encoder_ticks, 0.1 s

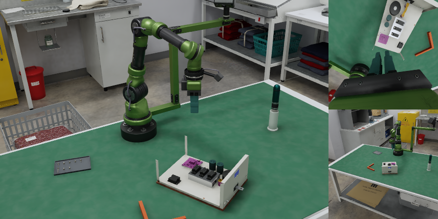R joints -30 8 -21 93 -26 95 104, 372 78 272, 0 0 -100, 84 -55 0, 13. Camera 1417 -569 905, -79 40 -46, 47 88 -4
1704,2144,1812,3102,1757,3133,3228,13

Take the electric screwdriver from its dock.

1687,2137,1825,3111,1769,3115,3258,19
